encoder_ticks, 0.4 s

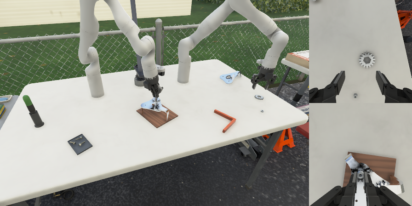R joints 24 33 -22 107 -2 39 79, 351 5 114, -12 21 -97, 87 50 0, 15. L joints -30 44 24 87 -20 54 81, 442 697 90, 0 0 -100, 37 93 0, 70. Camera 1204 -267 679, -78 24 -58, 30 95 0
2321,2424,1794,3262,2022,2494,2946,15,1710,2550,2321,3034,1816,2661,2975,70

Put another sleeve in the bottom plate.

2321,2424,1794,3261,2022,2494,2946,0,1680,2591,2316,2994,1805,2660,2981,70
